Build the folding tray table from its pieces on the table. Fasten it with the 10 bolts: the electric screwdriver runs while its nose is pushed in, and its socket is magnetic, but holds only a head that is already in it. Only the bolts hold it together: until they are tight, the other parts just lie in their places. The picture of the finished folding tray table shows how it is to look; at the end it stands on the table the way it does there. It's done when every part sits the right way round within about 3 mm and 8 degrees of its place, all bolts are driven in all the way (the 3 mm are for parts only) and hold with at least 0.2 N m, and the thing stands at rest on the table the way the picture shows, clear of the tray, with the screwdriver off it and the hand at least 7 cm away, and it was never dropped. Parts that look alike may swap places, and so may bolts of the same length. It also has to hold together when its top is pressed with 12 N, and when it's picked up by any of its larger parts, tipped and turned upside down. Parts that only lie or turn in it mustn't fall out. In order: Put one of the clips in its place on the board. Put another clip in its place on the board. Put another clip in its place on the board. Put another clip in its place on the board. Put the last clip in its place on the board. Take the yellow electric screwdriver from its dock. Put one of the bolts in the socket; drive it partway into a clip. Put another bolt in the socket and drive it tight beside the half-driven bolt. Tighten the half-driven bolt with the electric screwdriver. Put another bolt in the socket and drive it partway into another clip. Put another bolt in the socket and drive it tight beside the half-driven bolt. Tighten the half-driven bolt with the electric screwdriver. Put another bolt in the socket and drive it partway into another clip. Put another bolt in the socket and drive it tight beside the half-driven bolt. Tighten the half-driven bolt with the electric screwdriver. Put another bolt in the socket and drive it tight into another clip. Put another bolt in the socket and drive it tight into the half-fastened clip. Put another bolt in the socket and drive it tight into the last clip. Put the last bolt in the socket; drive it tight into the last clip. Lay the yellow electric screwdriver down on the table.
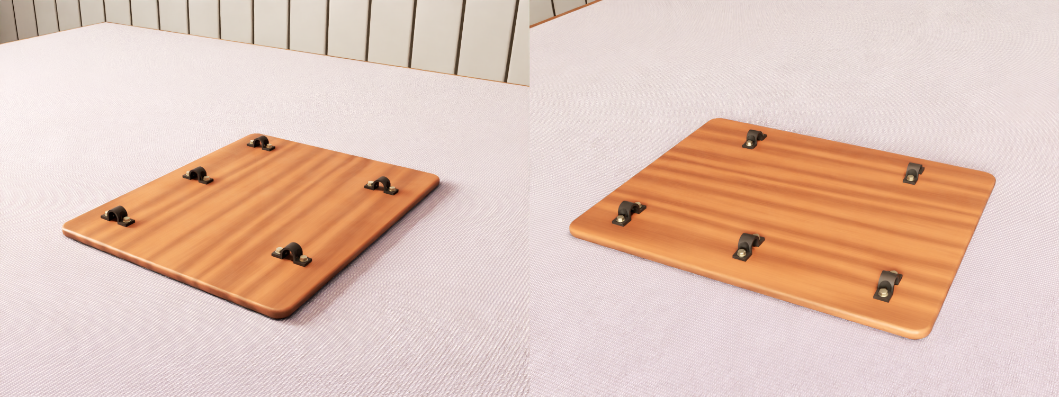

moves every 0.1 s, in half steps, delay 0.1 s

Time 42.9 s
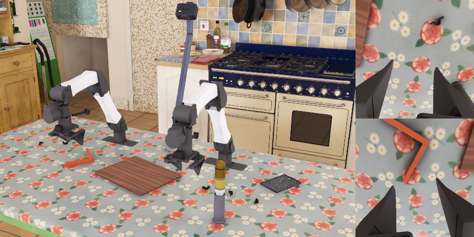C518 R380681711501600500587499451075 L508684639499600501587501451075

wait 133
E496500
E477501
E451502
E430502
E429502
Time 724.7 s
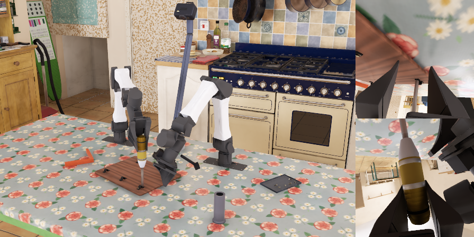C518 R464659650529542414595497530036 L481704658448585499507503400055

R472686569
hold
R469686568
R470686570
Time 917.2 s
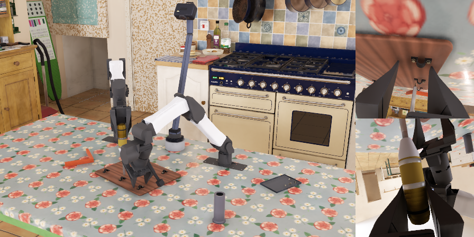C518 R442652670516537408599496516036 L457704654472585545417502444056

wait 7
R502418487
R502420487
R501424486474502494500
R501426486
R500426484
R503428480
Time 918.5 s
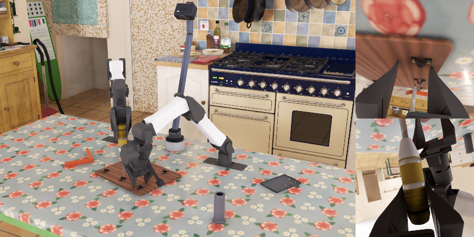C518 R442652670516537409599496516036 L457704654472585545417502444056

R501430477475502496500
R504434475
R500438472476502495500
R503440473476500495500
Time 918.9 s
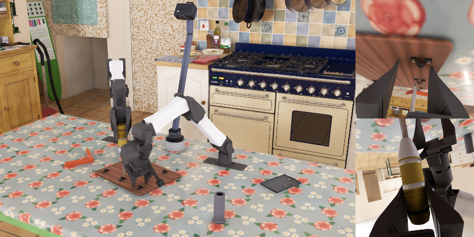C518 R442653670516538409599496515036 L457704654472585545417502444056

R506438474
R506436474475500496500
R503436473476500495500
R503438473
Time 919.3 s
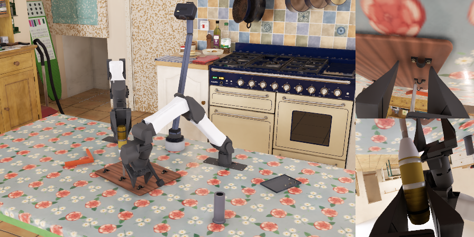C518 R442654669516539409599496516036 L457704654472585545417502444056

R506438474477500497500
R503440473
R501440474
hold
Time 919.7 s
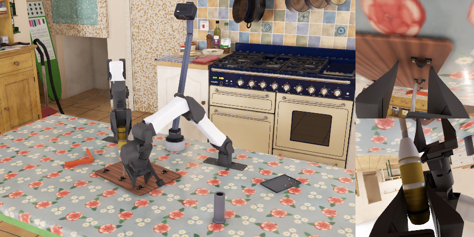C518 R442655669516539409599496515036 L457704654472585545417502444056

hold
hold
hold
hold
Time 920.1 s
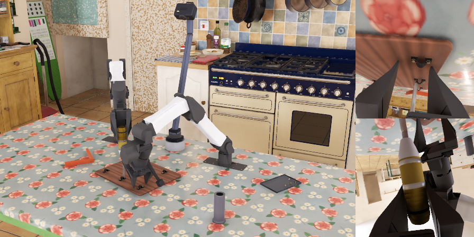C518 R442655669516539409599496516036 L457704654472585545417502444056

hold
hold
hold
hold
hold
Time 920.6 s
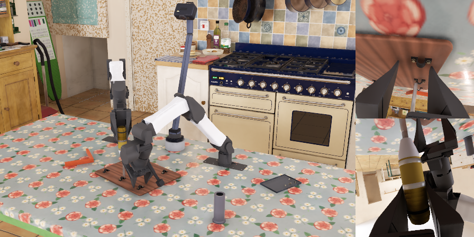C518 R442655669516539409599496516036 L457704654472585545417502444056

hold
hold
hold
hold
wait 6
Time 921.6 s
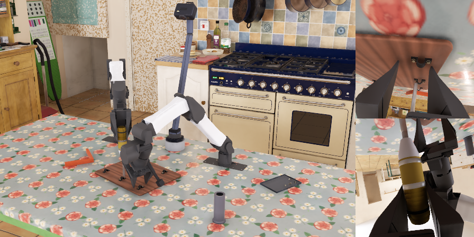C518 R442655669516539409599496516036 L457704654472585545417502444056

R503436477
R500414484470500496500
R497392490465502495500
R499392494467502494500
R497402495471502493500
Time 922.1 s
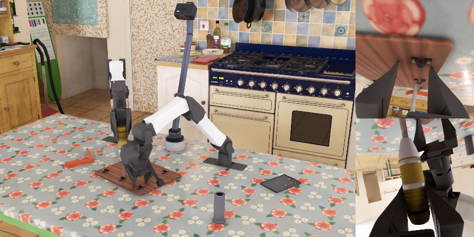C518 R442653669516538409599497515036 L457704654472585545417502444056

R502412495
hold
hold
hold
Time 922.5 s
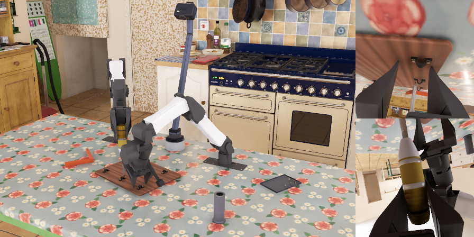C518 R442653670516538409599496515036 L457704654472585545417502444056

hold
hold
hold
hold
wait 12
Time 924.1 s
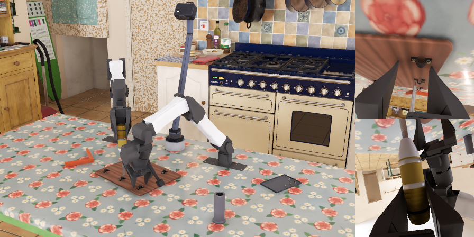C518 R442653670516538409599496515036 L457704654472585545417502444056

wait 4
R501412486
R503414485471502493500
R502414483
R501414481
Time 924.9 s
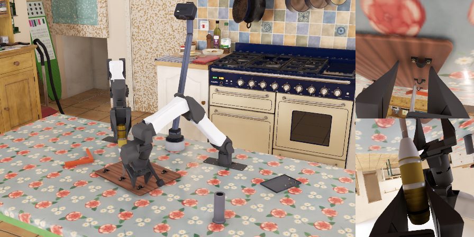C518 R442653670515538409599496515036 L457704654472585545417502444056

R504416482
hold
hold
hold
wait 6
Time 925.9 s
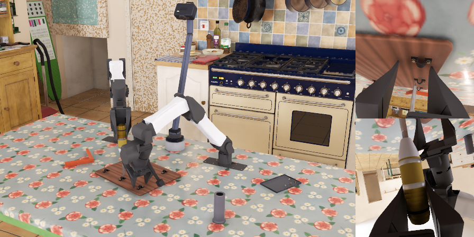C518 R442653670515538409599496515036 L457704654472585545417502444056

hold
hold
hold
hold
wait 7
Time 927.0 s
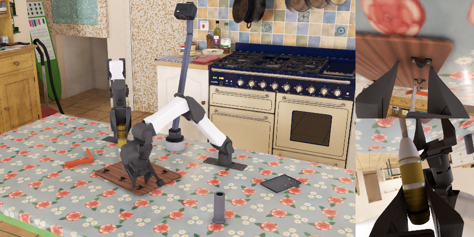C518 R442653670516538409599496515036 L457704654472585545417502444056

hold
R503416480
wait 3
R502422478473502492500
R502428476474502494500
R504432475
R500436472475502496500
R503438473
R505440472476500495500
R500440472476502495500
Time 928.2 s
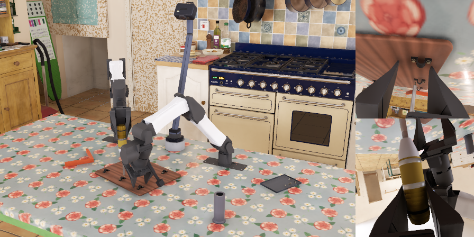C518 R442653670515538409599496515036 L457704654472585545417502444056

R505440472
R503436473475502496500
R501436474475502496500
R500438472476502495500
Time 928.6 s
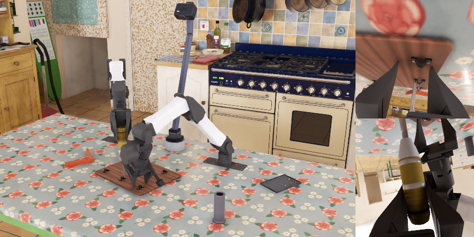C518 R442655669515540409599496515036 L457704654472585545417502444056

R500440472
hold
hold
hold
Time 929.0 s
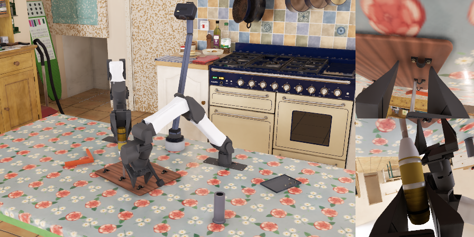C518 R442656669515540410599496515036 L456704654472585545417502444056

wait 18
R502424476472502495500
R501408481469502494500
R499402482467502494500
R502402483
R501402481467502491500
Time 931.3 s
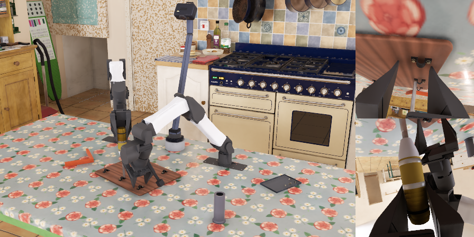C518 R442655669515540409599496515036 L457704654472585545417502444056

R502402483
R503408480468502493500
R503420477472502495500
R501426474
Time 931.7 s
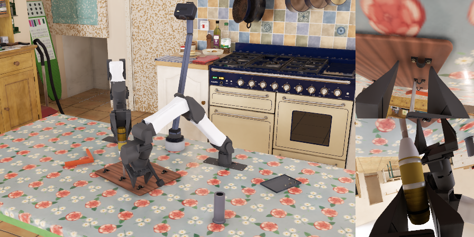C518 R442656669515540410599495514036 L457704654472585545417502444056

R501430474475502496500
R505432472475500496500
R502436471
R505438472
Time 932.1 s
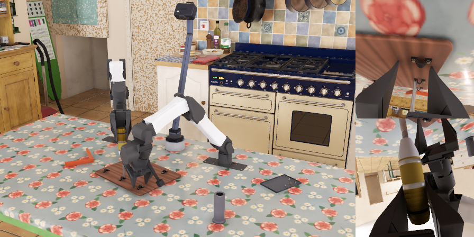C518 R442656669515540410599495514036 L456704654472585545417502444056

R503440473477500497500
R505442472
hold
hold
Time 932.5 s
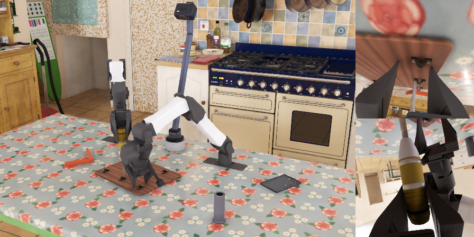C518 R442656669515540410599495514036 L456704654472585545417502444056

R503442473
hold
hold
hold
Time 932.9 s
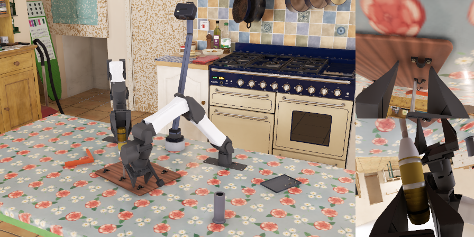C518 R442656669515540410599495514036 L456704654472585545417502444056

hold
hold
hold
hold
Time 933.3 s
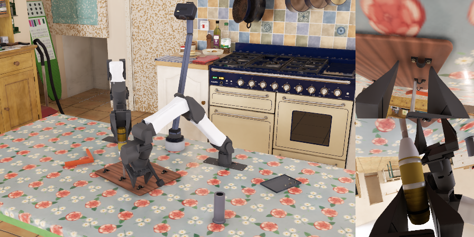C518 R442656669515540410599495514036 L456704654472585545417502444056

hold
hold
hold
hold
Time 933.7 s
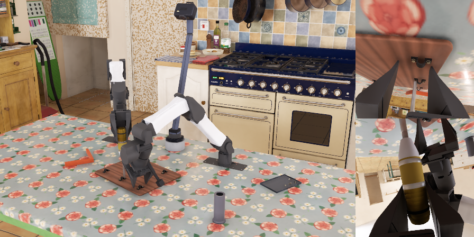C518 R442656669515540410599495514036 L456704654472585545417502444056

hold
hold
hold
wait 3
R502434476475502496500
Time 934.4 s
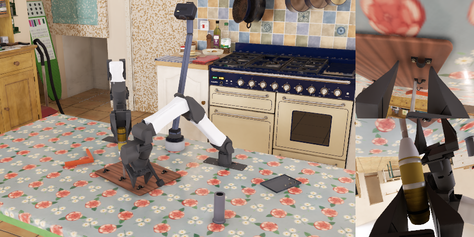C518 R442656669515540410599495514036 L456704654472585545417502444056

R500414479469502494500
R497402483467502494500
R501406486469500494500
R500408488
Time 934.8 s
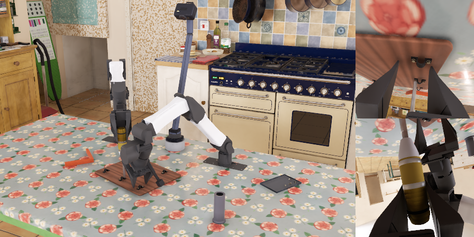C518 R442655669515540409599495514036 L456704654472585545417502444056

R500410488
R501414486472500495500
R501424481
R501430477475502496500
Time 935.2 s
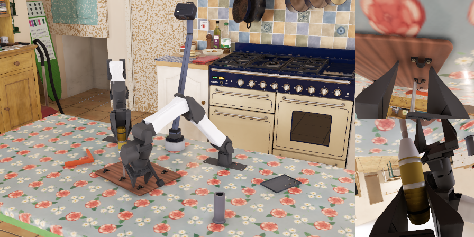C518 R442655669515539409599495514036 L456704654472585545417502444056

R502432476
R501434474475500496500
R500436475
R504440475477500497500
R504442475
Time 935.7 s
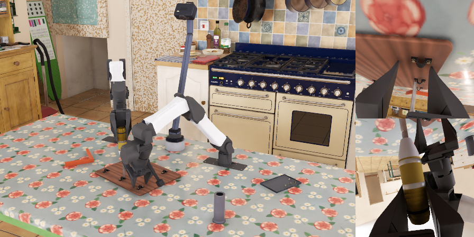C518 R442655669515540409599495514036 L456704654472585545417502444056

R501444474
R501444474
R504444475477500497500
hold
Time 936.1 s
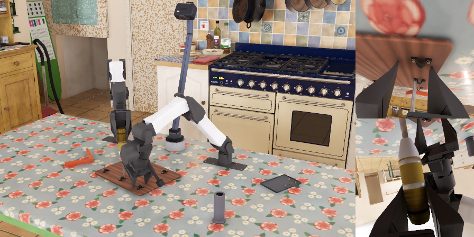C518 R442656669515540410599495514036 L456704654472585545417502444056

hold
hold
hold
hold
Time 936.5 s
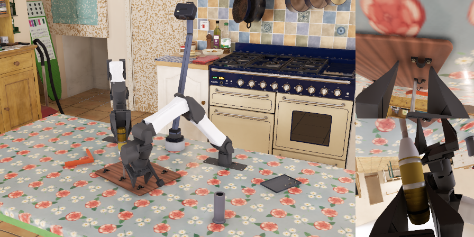C518 R442656669515540410599495514036 L456704654472585545417502444056

hold
hold
hold
hold
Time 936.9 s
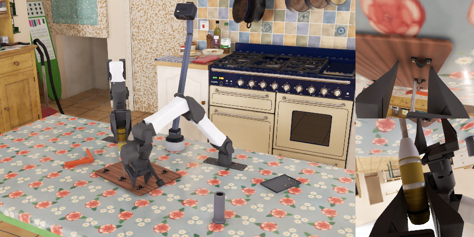C518 R442656669515540410599495514036 L456704654472585545417502444056

hold
hold
hold
hold
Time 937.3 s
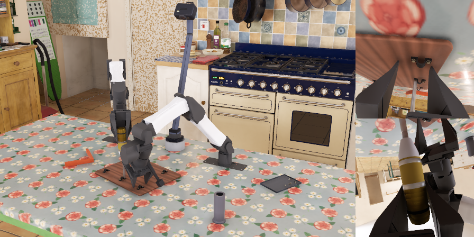C518 R442656669515540410599495514036 L456704654472585545417502444056

hold
hold
hold
hold
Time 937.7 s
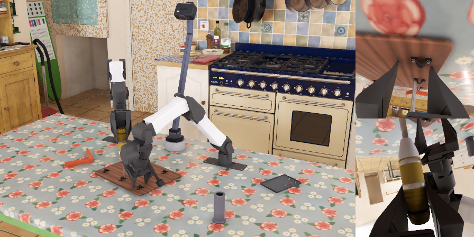C518 R442656669515540410599495514036 L456704654472585545417502444056

hold
hold
hold
R502442476
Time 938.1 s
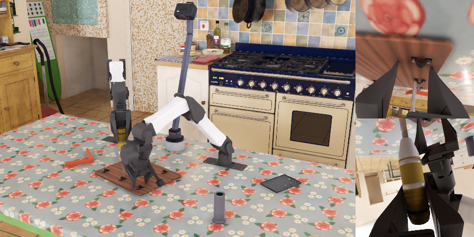C518 R442656669515540410599495514036 L456704654472585545417502444056

R501422481472502495500
R499402487468502495500
R496404489
R499410489470500496500
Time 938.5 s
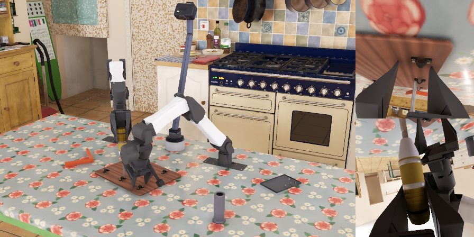C518 R442655669515539409599495514036 L456704654472585545417502444056

hold
hold
R500420484473500497500
R500428479
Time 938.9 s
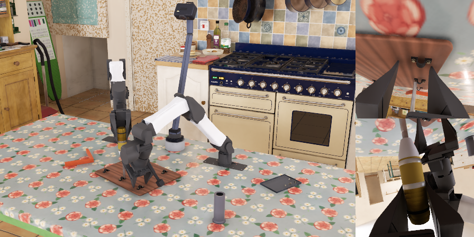C518 R442655669515540409599495514036 L456704654472585545417502444056

R502430478475502496500
R502432476
R501436477
R501438474477500497500
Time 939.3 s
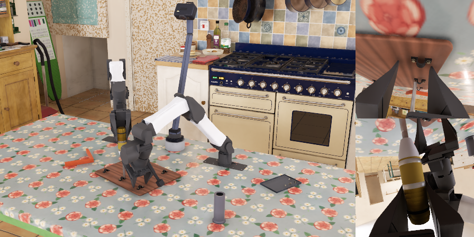C518 R442656669515540409599495514036 L456704654472585545417502444056

R501440474
R504442475
R504442475
R503444473
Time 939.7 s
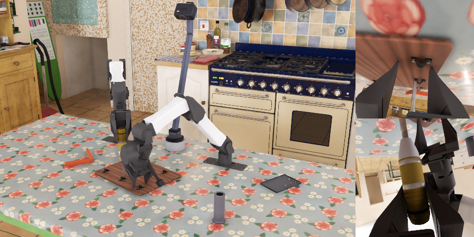C518 R442656669515540410599495514036 L456704654472585545417502444056

R501444474477502497500
hold
hold
hold
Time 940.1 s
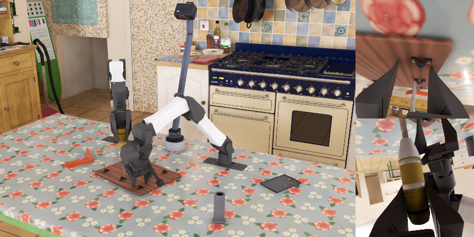C518 R442656669515540410599495514036 L456704654472585545417502444056

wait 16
R502440476
R501418481472502495500
R499402487468502495500
R501404490
R497408490470500496500
R497412490471500498500
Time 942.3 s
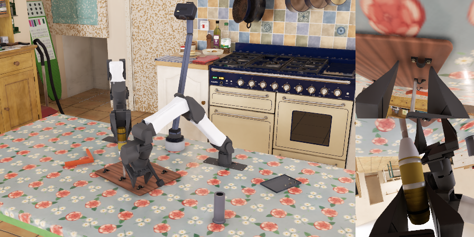C518 R442655669515539409599495514036 L456704654472585545417502444056

R500414488
R502422483472502495500
R502428478474502494500
R501430477
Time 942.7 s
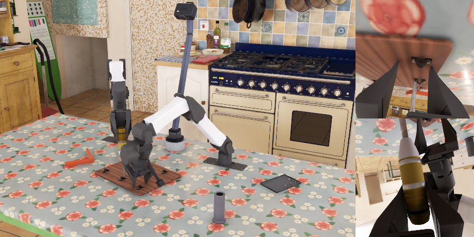C518 R442655669515540409599496514036 L456704654472585545417502444056

R505434476475500496500
R504436475
R501438474476502495500
R501440474
